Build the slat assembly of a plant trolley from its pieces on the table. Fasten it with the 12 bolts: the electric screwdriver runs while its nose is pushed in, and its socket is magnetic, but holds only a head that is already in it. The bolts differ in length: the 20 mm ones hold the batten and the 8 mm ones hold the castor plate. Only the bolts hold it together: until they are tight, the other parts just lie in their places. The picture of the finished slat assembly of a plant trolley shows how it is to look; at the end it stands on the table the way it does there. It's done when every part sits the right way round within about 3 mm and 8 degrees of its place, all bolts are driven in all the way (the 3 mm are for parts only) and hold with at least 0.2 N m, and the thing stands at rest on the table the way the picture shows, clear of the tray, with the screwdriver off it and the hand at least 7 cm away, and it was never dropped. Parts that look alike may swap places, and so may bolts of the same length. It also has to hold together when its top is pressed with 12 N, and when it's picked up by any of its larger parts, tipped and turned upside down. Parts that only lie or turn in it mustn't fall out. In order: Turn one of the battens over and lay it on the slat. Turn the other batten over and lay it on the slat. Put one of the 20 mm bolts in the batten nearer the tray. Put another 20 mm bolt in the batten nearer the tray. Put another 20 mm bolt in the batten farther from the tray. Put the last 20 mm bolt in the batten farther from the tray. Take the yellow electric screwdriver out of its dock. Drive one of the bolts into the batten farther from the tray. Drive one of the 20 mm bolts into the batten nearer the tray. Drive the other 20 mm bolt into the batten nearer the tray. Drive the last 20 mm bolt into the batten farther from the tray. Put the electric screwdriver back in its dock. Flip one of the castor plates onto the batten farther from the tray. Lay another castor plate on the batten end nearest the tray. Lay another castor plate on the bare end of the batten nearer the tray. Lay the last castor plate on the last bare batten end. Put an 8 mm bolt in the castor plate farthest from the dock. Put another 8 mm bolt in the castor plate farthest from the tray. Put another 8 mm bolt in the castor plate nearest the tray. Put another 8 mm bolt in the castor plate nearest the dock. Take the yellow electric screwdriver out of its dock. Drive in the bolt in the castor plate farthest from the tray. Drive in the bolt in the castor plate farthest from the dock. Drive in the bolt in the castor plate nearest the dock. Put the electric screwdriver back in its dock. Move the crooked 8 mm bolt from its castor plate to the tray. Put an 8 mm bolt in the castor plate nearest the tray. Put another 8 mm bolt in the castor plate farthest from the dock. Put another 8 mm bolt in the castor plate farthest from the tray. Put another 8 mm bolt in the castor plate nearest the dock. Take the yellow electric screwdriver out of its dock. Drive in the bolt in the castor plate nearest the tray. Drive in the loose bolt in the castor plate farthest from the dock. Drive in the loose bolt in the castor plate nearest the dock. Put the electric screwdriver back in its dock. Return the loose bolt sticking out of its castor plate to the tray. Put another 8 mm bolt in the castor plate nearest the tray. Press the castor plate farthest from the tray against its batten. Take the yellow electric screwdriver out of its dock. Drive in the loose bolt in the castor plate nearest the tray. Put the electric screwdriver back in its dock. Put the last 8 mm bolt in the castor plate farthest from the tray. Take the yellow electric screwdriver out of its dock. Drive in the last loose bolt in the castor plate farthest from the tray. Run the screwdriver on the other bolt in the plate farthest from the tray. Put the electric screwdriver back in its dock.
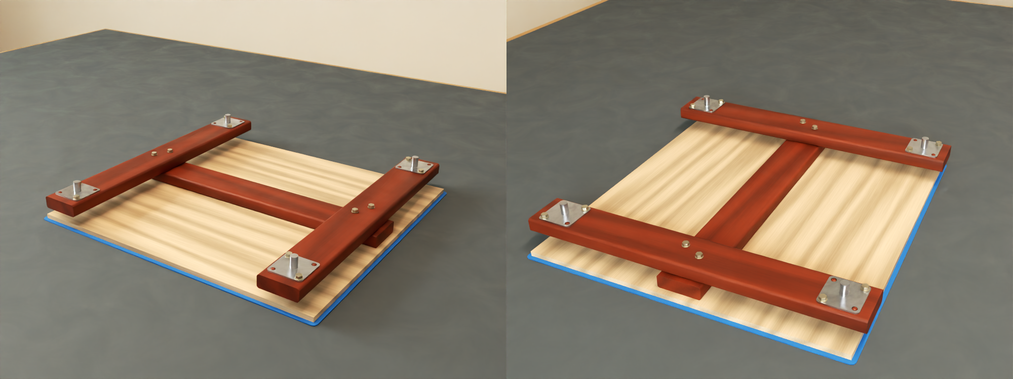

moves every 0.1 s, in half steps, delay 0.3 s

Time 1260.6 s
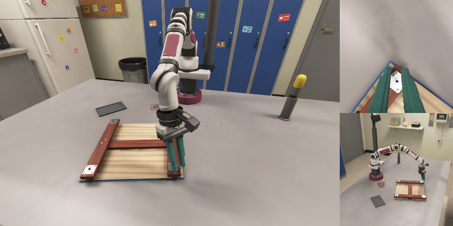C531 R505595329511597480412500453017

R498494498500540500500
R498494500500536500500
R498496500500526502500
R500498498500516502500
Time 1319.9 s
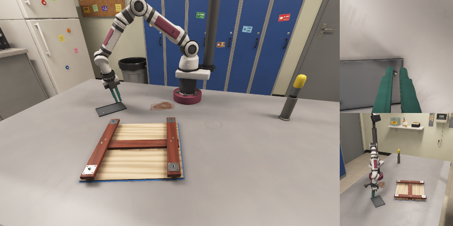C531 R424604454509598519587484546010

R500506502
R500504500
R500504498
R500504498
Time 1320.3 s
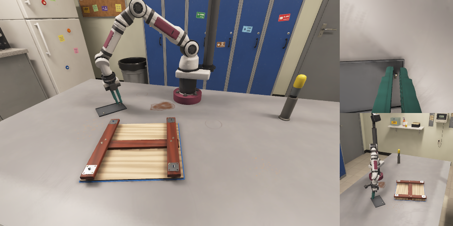C531 R424606454509598519587483546010

hold
hold
R502500500500500500490
hold
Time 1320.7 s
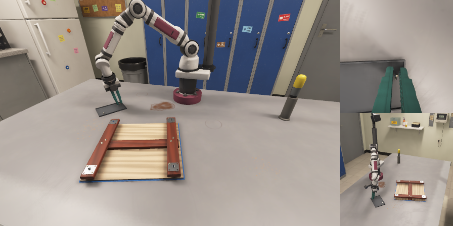C531 R424607454508598519587484546010

hold
hold
hold
hold
hold
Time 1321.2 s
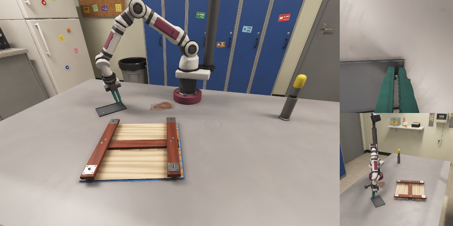C531 R425607454508598519587484546006

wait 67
R500496500
R500490498
R502482494502498504500
R505474486507494508500
R510470475511488513500
R514468465515484519500
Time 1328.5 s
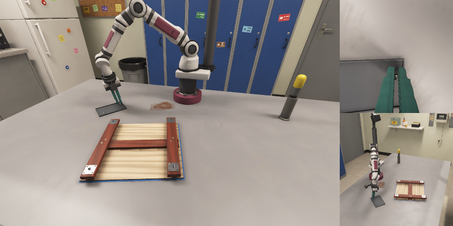C531 R425604453507598519587484546006

R521472452520480525500
R526476440520474529500
R529482428520468533500
R531486420520466535500
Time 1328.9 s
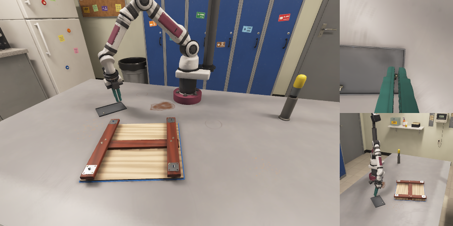C531 R428598446491595530583491555006

R528486418523466537500
R526484418523464541500
R522482412523462543500
R521480404521462545500
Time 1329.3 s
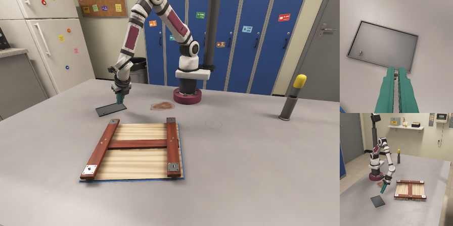C531 R434594430459582539568500573006

R525484402521462545500
R531490404521460545500
R532500414519464541500
R533510428514472533500
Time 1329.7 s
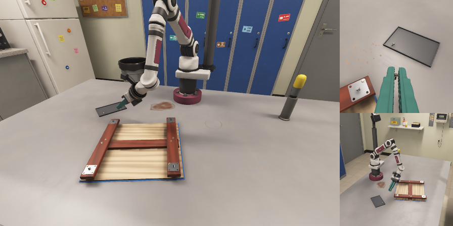C531 R438591412429560536548504588006

R527518450510480523500
R516520469507486516500
R507518485505492508500
R504514494
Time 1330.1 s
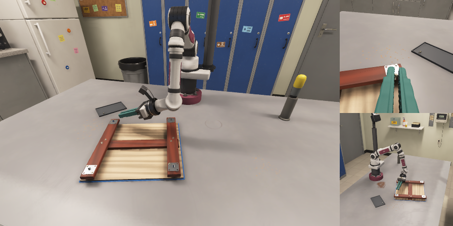C531 R446592394408532522524502597006

R502508498
hold
hold
hold
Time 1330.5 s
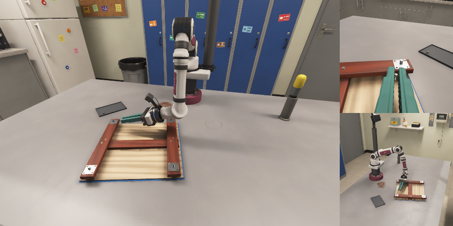C531 R447595392406528519520501598006

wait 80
R498500500
R496500500
R490500503
R484500507
R478498507
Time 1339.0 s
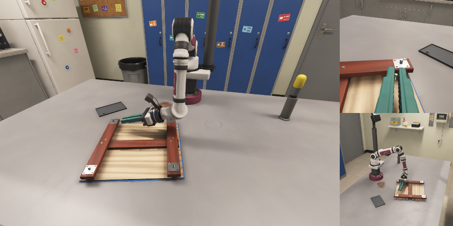C531 R447595392406529519520501598006

R472498508
R472500508
R474502508
R480502505
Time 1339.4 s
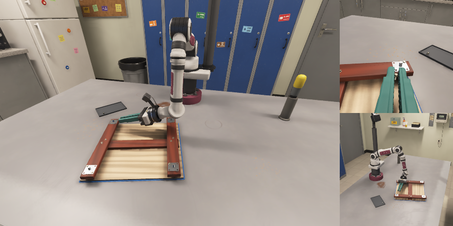C531 R444595393406529519520501598006

R484502503
R490504503
R496504500
R498504498
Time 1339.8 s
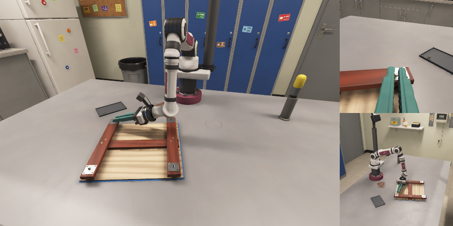C531 R438595394406529519520501598006

hold
R500502500
R500502500
R500504500
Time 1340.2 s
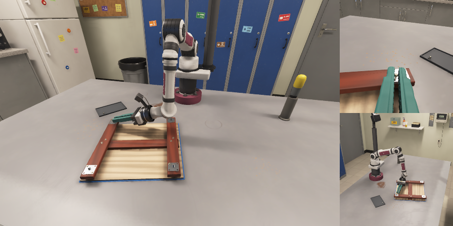C531 R437596395406529519520501598006

hold
R500502500
R500502498
hold
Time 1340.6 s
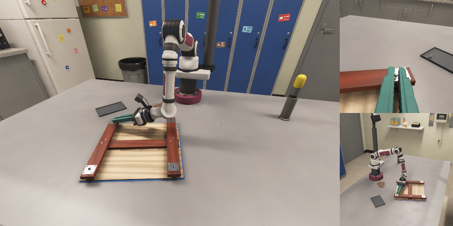C531 R437596395406529519520501598006

hold
hold
hold
hold
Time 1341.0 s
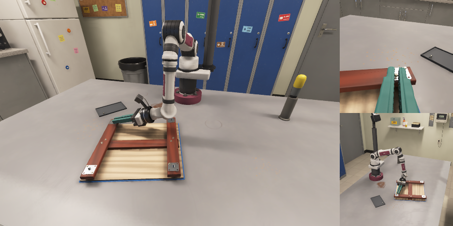C531 R437597394406529519520501598006

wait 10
R500502500
R500504500
R502504500
R502502498
hold
R500502500
R500502502
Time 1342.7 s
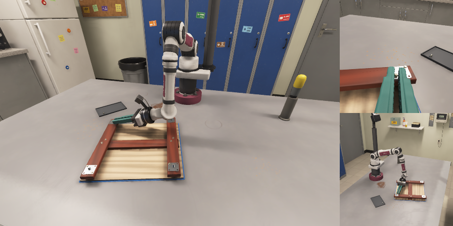C531 R437597394406528519520501598006

R500502504
hold
R498504502
hold
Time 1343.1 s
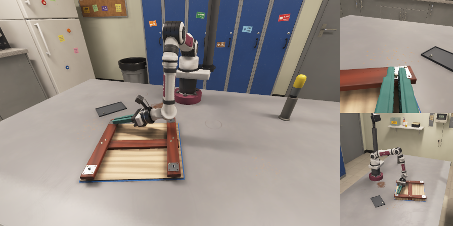C531 R437597394406528519520501598006

R500504500
hold
R498502502
hold
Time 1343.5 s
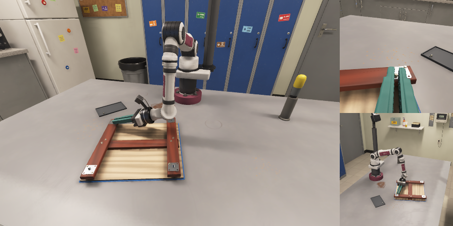C531 R437597394406528519520501598006

R498502504
hold
R496502502
hold
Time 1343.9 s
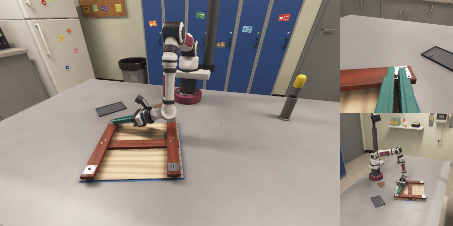C531 R437597394406529519520501598006

hold
R498502502502500502500
R500500500502500506500
R500500500503500508500
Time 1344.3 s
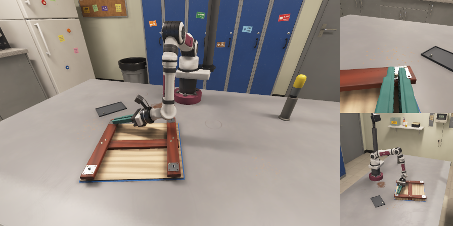C531 R437597394406529519520501598006

R502500502501500508500
R502502502501500508500
R502502502502502506500
R502502502502502504500
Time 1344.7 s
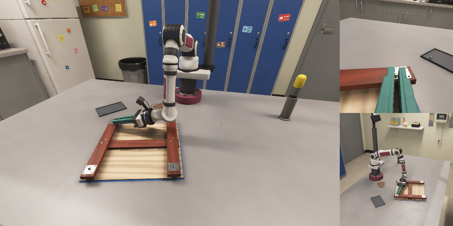C531 R437597394405524519520500598006

hold
hold
R500502502
hold
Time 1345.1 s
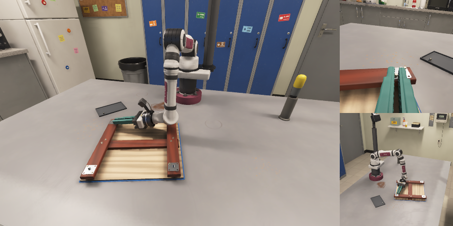C531 R437597394404519519520501598006

hold
hold
hold
hold
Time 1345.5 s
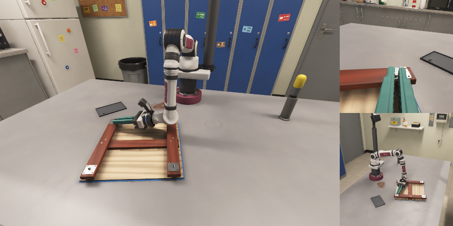C531 R437597394404519519520501598006

hold
hold
hold
hold
